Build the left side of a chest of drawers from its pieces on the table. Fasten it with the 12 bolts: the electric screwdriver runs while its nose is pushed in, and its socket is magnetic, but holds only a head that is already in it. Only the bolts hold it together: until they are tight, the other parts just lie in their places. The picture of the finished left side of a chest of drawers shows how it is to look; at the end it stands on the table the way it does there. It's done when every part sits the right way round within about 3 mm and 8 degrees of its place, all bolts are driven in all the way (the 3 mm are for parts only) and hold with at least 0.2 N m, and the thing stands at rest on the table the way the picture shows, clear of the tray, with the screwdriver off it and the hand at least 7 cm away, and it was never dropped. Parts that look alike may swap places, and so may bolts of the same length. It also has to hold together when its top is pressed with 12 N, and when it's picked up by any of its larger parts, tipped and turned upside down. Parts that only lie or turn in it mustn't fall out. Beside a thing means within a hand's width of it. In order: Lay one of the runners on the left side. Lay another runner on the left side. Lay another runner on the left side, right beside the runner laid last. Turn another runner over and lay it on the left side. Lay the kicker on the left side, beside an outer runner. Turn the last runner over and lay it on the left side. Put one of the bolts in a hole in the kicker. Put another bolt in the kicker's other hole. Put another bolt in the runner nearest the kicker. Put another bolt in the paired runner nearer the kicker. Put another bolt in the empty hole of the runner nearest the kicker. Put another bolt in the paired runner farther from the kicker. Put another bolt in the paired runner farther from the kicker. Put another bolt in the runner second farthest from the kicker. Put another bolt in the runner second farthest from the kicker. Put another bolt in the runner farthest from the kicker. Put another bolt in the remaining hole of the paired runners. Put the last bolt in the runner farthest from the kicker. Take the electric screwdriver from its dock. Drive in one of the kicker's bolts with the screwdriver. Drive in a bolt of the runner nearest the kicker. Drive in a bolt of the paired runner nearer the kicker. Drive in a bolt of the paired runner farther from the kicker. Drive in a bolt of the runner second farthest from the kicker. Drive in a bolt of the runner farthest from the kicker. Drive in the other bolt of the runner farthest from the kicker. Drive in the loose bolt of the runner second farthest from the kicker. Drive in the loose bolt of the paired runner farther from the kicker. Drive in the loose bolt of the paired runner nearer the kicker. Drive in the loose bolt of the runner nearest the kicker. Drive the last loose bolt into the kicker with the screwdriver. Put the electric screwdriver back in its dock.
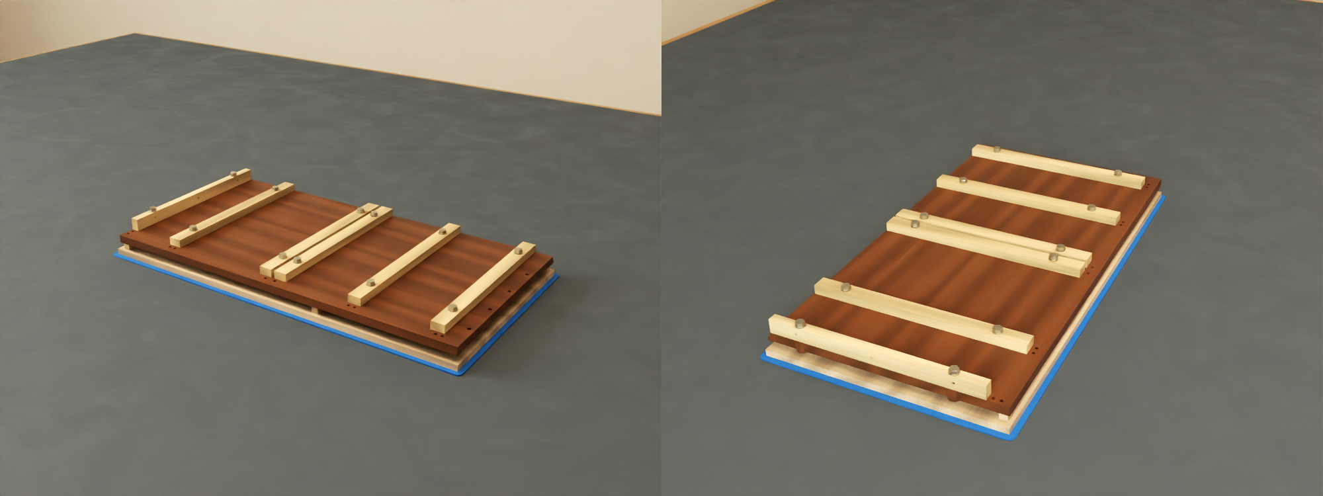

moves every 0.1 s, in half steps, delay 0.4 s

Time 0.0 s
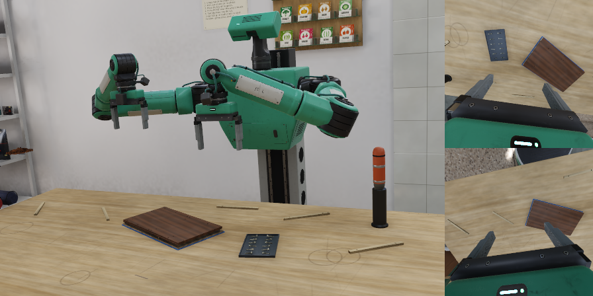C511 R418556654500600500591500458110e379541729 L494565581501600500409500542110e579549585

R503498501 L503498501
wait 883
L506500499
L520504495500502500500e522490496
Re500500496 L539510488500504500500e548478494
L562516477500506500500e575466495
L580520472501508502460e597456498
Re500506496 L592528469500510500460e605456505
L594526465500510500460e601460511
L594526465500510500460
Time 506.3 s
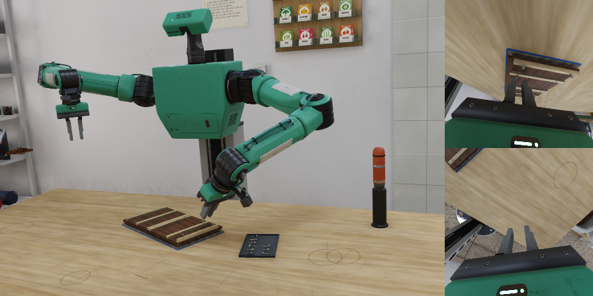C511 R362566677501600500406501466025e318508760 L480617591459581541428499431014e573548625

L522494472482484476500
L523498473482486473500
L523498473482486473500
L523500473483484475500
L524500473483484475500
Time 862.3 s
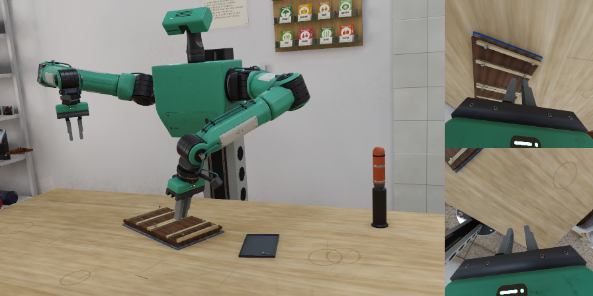C511 R362566678501600501406501466025e318507759 L464614577476596516439498421014e551531616

L558502463484486472500
L557500466486484471500
L558500468486484471500
L559504467488484470500e484514494
L559504465489484472500
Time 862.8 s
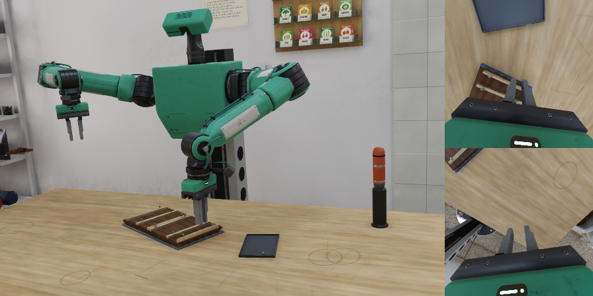C511 R362566678501600501406501466025e318508760 L479615566500600498451498413014e551523616

L559508467489484472500e479524494
L559508467490486469500
L559508467491486469500
L559510467491484469500e465534492
Re499496494 L559516469492484470500
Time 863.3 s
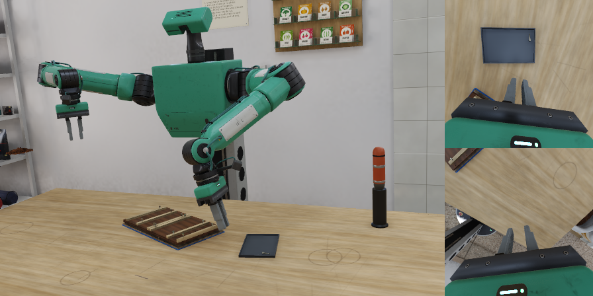C511 R362566677501600500406501466025e318507760 L496615556528595489465499406014e547523616

L559524471493486472500
L552528475494488474500
L534524483496492482500e471550501
L520522495498496492500
L511512499
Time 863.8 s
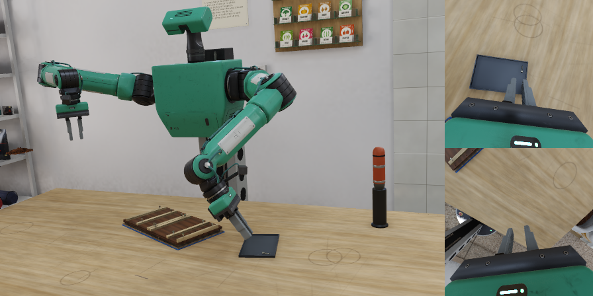C511 R362566678501600500406501466025e318507759 L512620546555582488479500402014e540531614

hold
hold
hold
hold
hold
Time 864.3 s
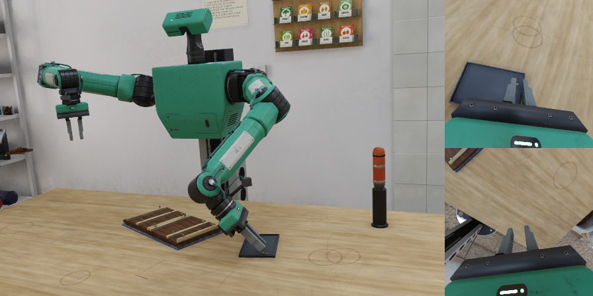C511 R362566677501600500406501466025e318508760 L519625543565576490484500401014e535540614

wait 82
L504500503
L510506506499502498500
L515510508
L510508506500502500500
L504504505
L501502506
L502498508
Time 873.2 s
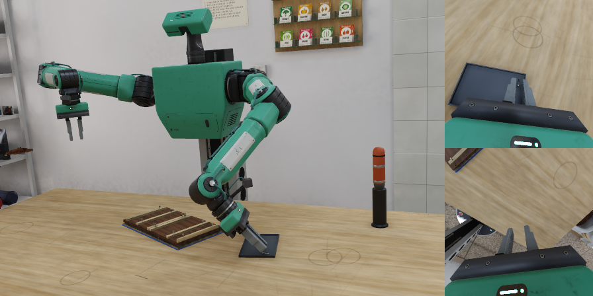C511 R362566677501600500406501466025e318508760 L520626544565575489483500401014e536540614

L503498507
L503498505
L501498506
L501496506
hold
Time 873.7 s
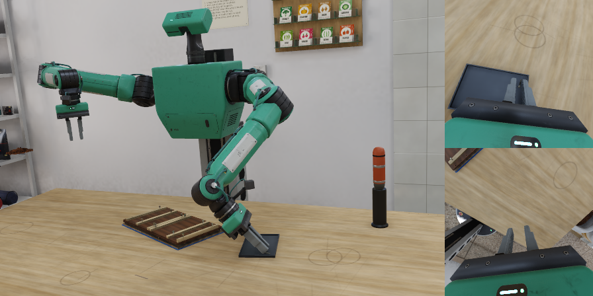C511 R362566677501600500406501466025e318508760 L521627545565575489483500402014e537540614

hold
L500494500500502500500
L497490499500506500500
L495488498500514500500
L493490499500518500500
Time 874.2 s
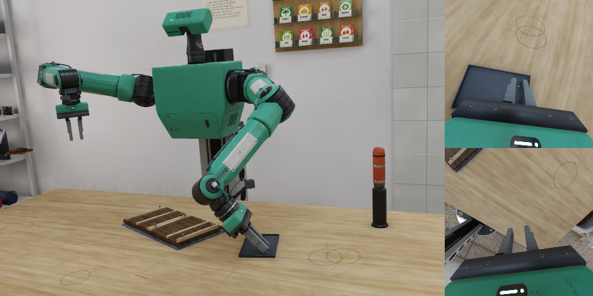C511 R362566677501600500406501466025e318508760 L521627546565575489483500402014e538540614

L494492501500516500500
L496494500500512500500
hold
hold
hold
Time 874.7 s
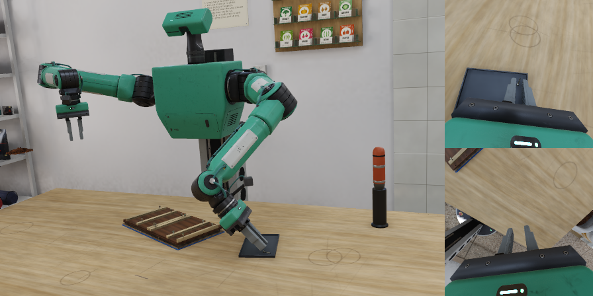C511 R362566677501600500406501466025e318508760 L519626545564575483474500404014e540538614

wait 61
L503498501500504500500
L503500501500512500500
L507504501498520501500
L510508502499526503500
L509510500500524500500e529508506
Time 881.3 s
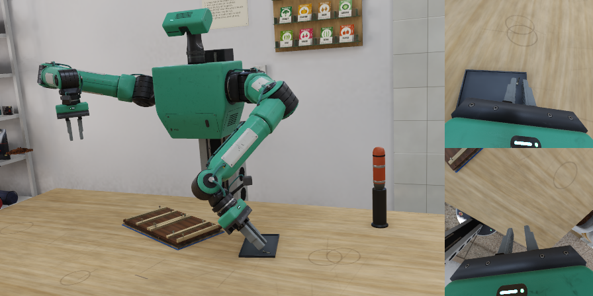C511 R362566677501600500406501466025e318508760 L519625545563575480469500405014e541537614

Re502496495 L506510499500514500500
L503508501e508518503
Re499492494
L504502503e498514501
hold
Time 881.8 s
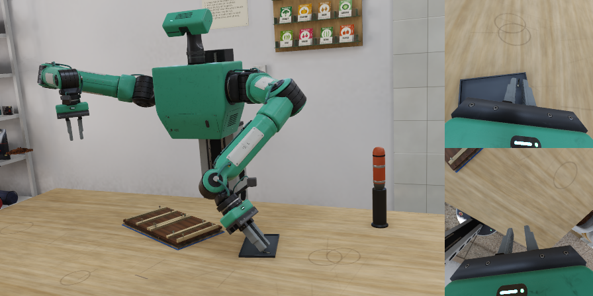C511 R362566678501600500406501466025e318509760 L520627545558575468452500412014e548536615

hold
hold
L501498502500500500487
hold
hold
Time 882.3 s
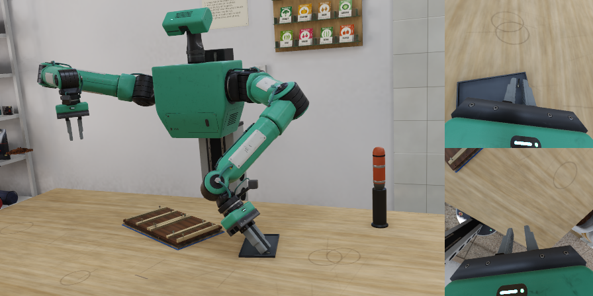C511 R362566677501600500406501466025e318507760 L521628544557576467450500413014e550538616

hold
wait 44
L499492503
L495478504501502502500
L481466516503502507500
L458460533508504516500
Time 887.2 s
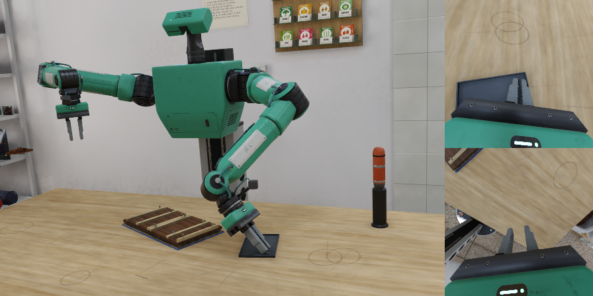C511 R362566677501600500406501466025e318507760 L521628544557576467450500413007e550538616

L439462548513506523500e515476504
Re500500496 L428472557517508525500
L419480562518508529500e507490501
L418486564519508531500
L415482563519508531500
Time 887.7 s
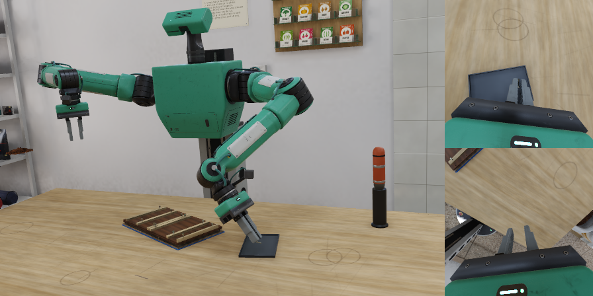C511 R362566677501600501406501466025e318507760 L514621549549581469448499415007e553535617

L418490564520508528500e495502498
L415492563520508528500
L413492564521508530500
L415492563521508530500e487514495
Re500500496 L416494565522508527500
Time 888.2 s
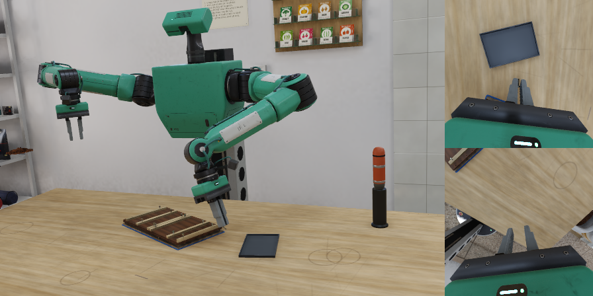C511 R362566677501600500406501466025e318507760 L493617565526595480442499419007e557532618

L417494567522508527500
L417496567522508527500
L419502566522508527500
L417498562523508529500
L418500564525508528500
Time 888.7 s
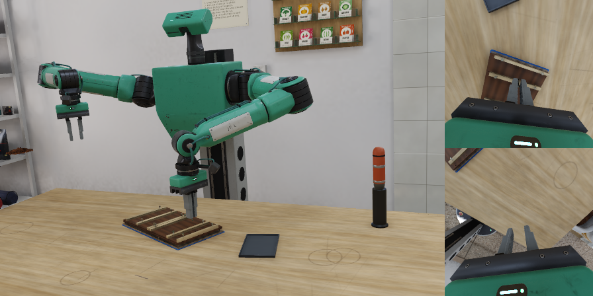C511 R362565677501600500406501466025e318508760 L467614584497600501435498424007e554534617

L419500566524508526500
L421502567523508524500e462540499
L419504566524508526500
L421508563523508524500
L430514558524508522500
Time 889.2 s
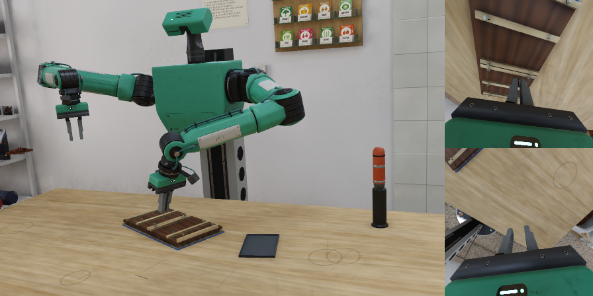C511 R362566677501600500406501466025e318507760 L444614602473593524430498429007e548542616

L443516548519506517500
L466520530511504513500e472532507
L485516516505502506500
L496508506
hold
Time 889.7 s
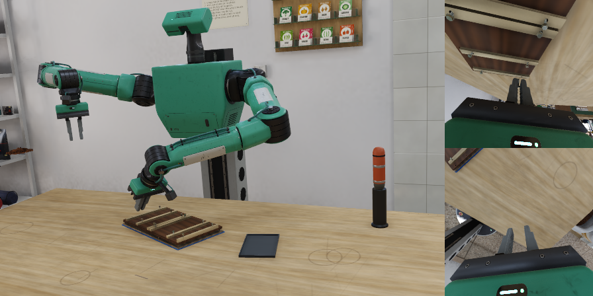C511 R362566678501600500406501466025e318507760 L425616617458579544426497433007e537556617

hold
hold
hold
hold
hold
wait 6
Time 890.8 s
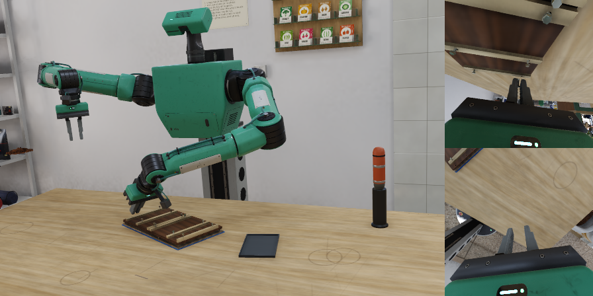C511 R362566678501600500406501466025e318507760 L419620622454574549424497435007e533560618

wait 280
L497502499498500501500
L495506498496500502500
L496506500
L499506498
L502506499
hold
L501500502
hold
hold
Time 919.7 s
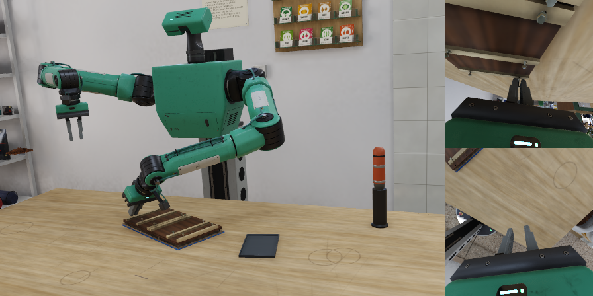C511 R362566678501600500406501466025e318507760 L418622621454575548424496435007e532561618

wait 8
L503500501
L503504501501500502500
L502506499
L502506499
L501502502
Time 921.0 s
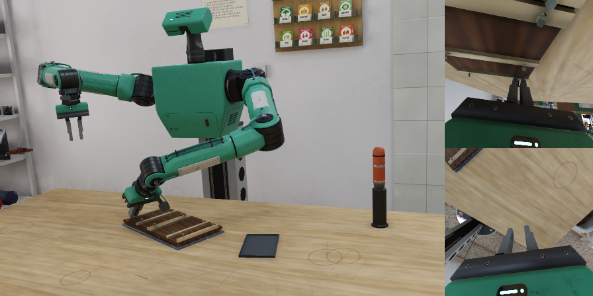C511 R362566678501600500406501466025e318507760 L418622621454575548425496435007e532561618

L501500502500500500514
L501498502500500500507
hold
hold
hold
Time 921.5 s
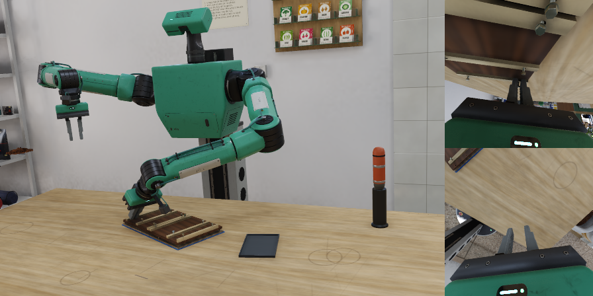C511 R362566677501600500406501466025e318507760 L418624621453574549425496435007e532563618

hold
hold
hold
hold
hold
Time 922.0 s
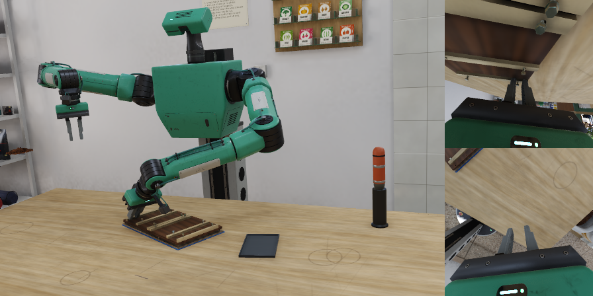C511 R362566678501600500406501466025e318507760 L418624621454574549425496435014e531563618

hold
hold
hold
hold
hold
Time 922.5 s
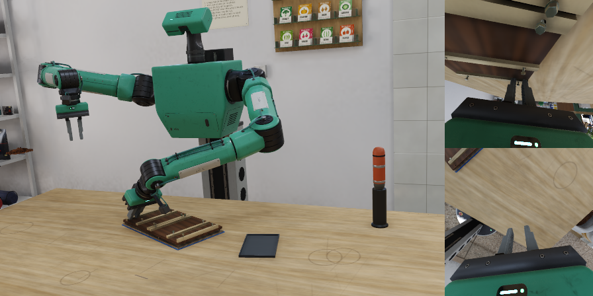C511 R362566678501600500406501466025e318507760 L418624621454574549425496435014e531563618

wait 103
L503496501
L506484499
L512468497497502499500
L525450492494502496500
L538434491492500493500
L555428489490500489500e539438488
L567430487487500486500
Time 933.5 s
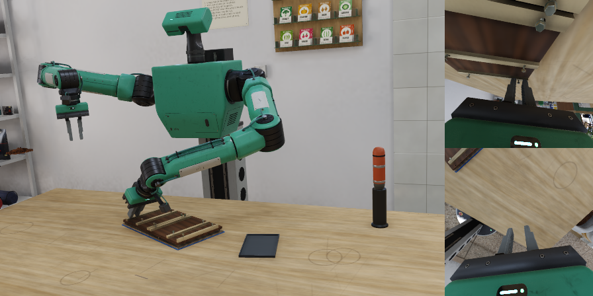C511 R362566677501600500406501466025e318507760 L418623621454574549425496434014e532562618

L574432487483500484500
L578436487483500484500
L582438485483500484500
L583440482482502482500
L584442481482502482500
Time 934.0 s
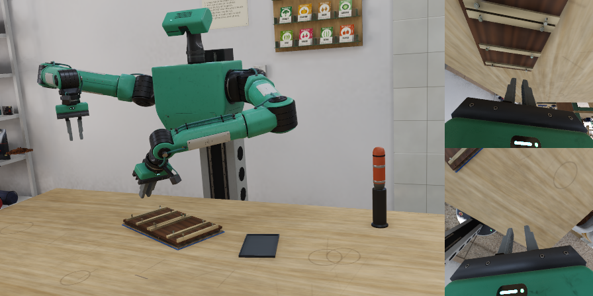C511 R362566678501600500406501466025e318507760 L432604617461583540424496435014e542548616

L584444481484500481500e546450513
Re500500496 L584444481484500481500
L585444479482500482500e544456518
L585446479482500482500
L583442480482500482500
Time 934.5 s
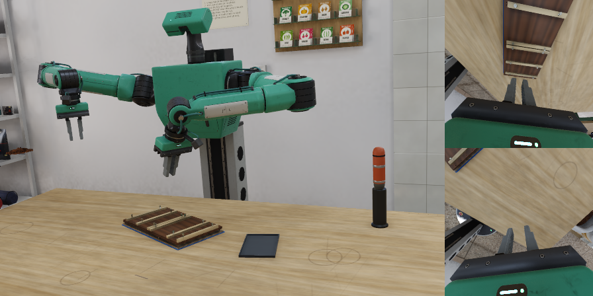C511 R362566677501600500406501466025e318507760 L452589613474593526423497436014e558533618

L581450483482500482500
L574454484483500484500
L556464486489502487500
L536478492493502490500
L518490496
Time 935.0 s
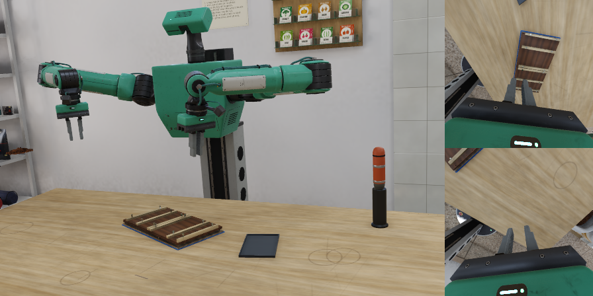C511 R362566677501600500406501466025e318507759 L477572606491599508423499436014e572522624

hold
hold
L502498504
hold
L501498502
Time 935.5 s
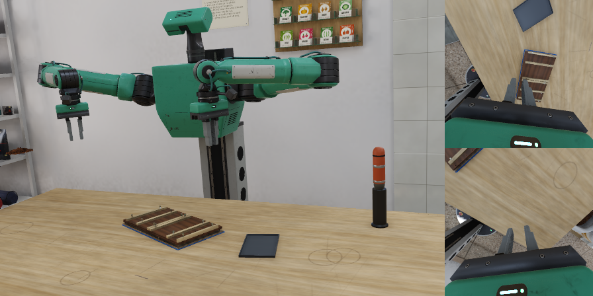C511 R362566677501600500406501466025e318507759 L488566603500600500423500437014e578518628

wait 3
B500504500
B500515500
B500530500
B499543500
B499551500
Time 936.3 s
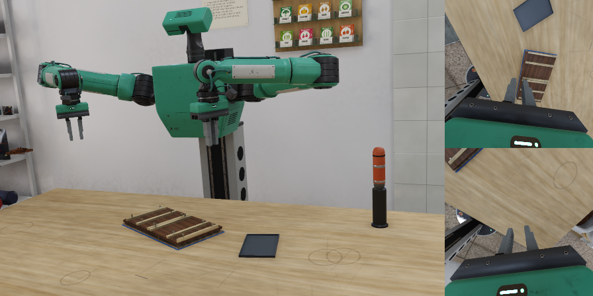C511 R362566677501600500406501466025e318507759 L488566603500600500423500437014e578518628

B500556500
B500556500
B499551500
B499543500
B500532500
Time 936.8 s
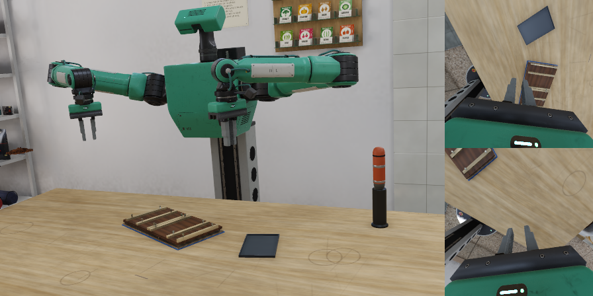C511 R376566671501600500406501466025e335507752 L502566597500600500423500437014e595518620

B500517500
hold
hold
hold
hold
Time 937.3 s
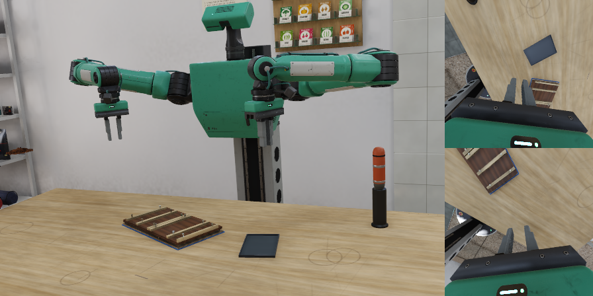C511 R403566659500600501406500466025e358507742 L529566585500600501423500437014e618518610

hold
hold
hold
hold
hold
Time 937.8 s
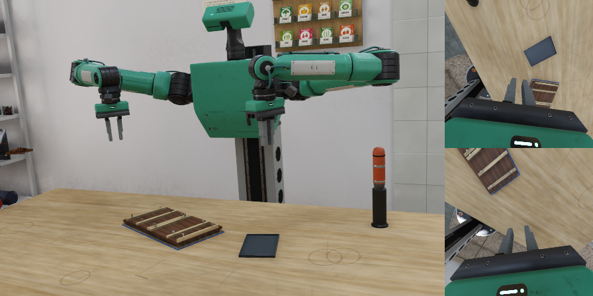C511 R403566659501600500406501466025e359507741 L529566585500600500423500437014e619518609

hold
hold
hold
hold
hold
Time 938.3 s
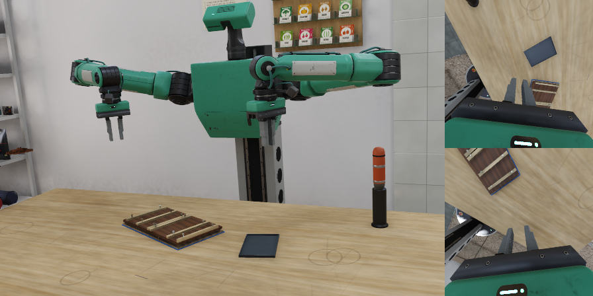C511 R403566659501600500406501466025e359507741 L529566585500600500423500437014e619518609

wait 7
L503498501
L514498502500502500500
L531496500500504500540
L555492500500506500540
L577490498500508500540
L588490498500510500524
L592490498500512500500
L594490497500512500500
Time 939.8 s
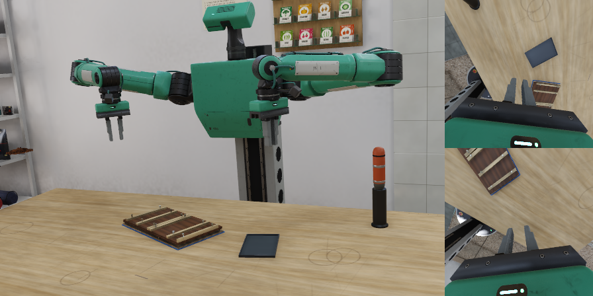C511 R403566659501600500406501466025e359507741 L531566585500600501422500438014e622519611

L594488497500512500500
L594490497499512498500
L594492497499512498500
L595492499500512500500
L595490499500512500500
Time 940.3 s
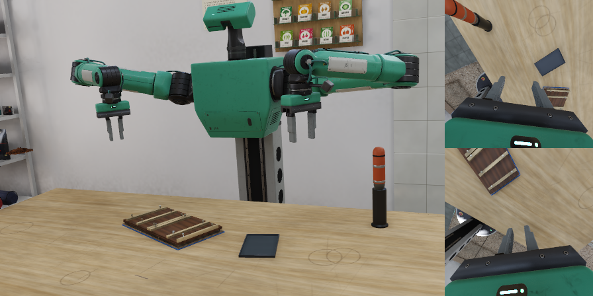C511 R403566659501600500406501466025e359507741 L553564584499600500416500445061e639523624

L596494500499512498500
L596498500499512498500
L589502499500510500500
L578506500500508500500
L556510502499508498500
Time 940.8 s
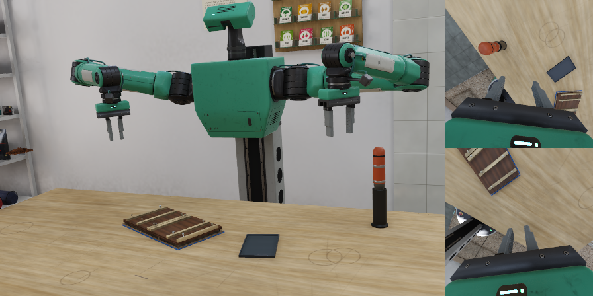C511 R403566659501600500406501466025e359507741 L582561582499600500410499456061e653527640

L534512501
L514508502
hold
hold
hold
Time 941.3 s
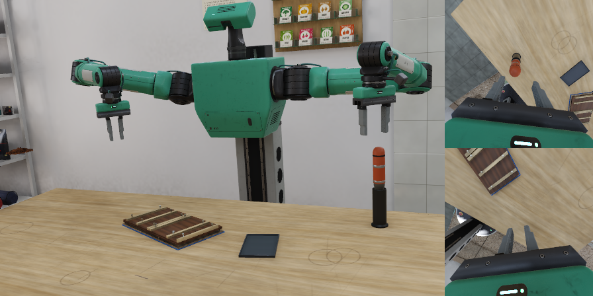C511 R403566659501600500406501466025e359507741 L604562582499600500406499465061e660531653

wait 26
L501504502
L501518502
L501536502500502500500
L501550502
L501556502500500500500
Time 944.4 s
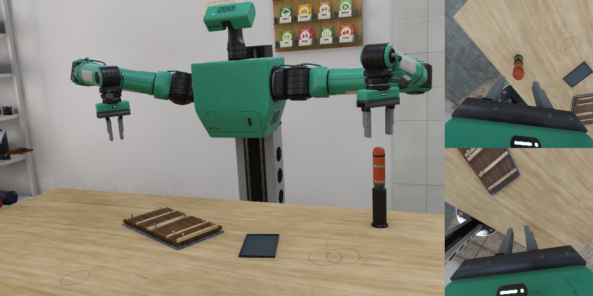C511 R403566659501600500406501466025e359507741 L607564581500600500406500466061e661531655

L501558502e502510504
L501560502
L501558502
L499550503
L499540503
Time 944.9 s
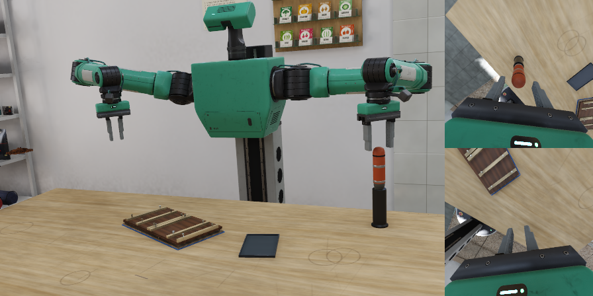C511 R403566659501600500406501466025e359507741 L607573581500600500406500467061e662531656

L499524503
L499508503
hold
hold
L499498503500500500460
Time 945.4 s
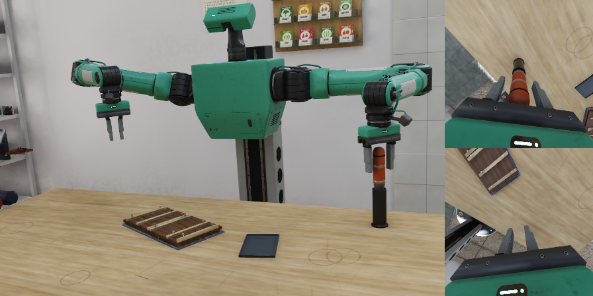C511 R403566659501600500406501466025e359508741 L607590581500600500406500466061e662533657

L499498503500500500460
L499498503500500500460
L501498502500500500461
hold
hold
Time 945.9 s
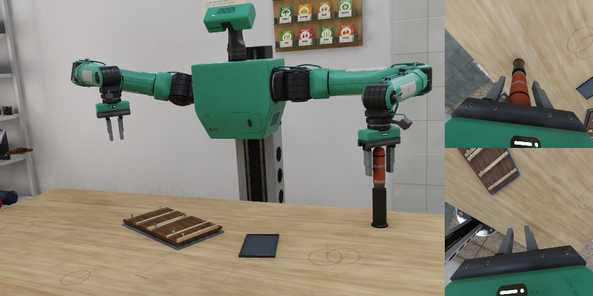C511 R403566659501600500406501466025e359508741 L607592581500600500406500466061e662532657

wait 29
L501494502
L501480502
L501462502
L499440503
L497426504
L496422502
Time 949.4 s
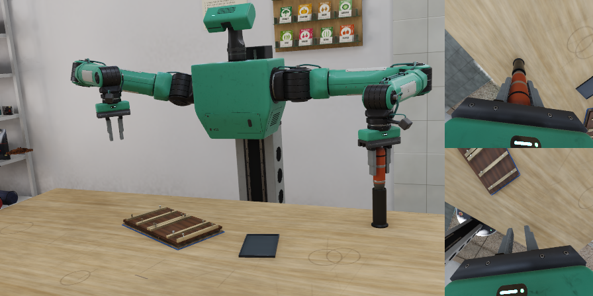C511 R403566659501600500406501466025e359508741 L607592581499600501406499466034e662533657

R500500500 L498422501
R509504491497504499500 L499422503
R523510478495510498500 L496426502
R538518464490518498500 L475442499
R551524449488524497492 L449462496
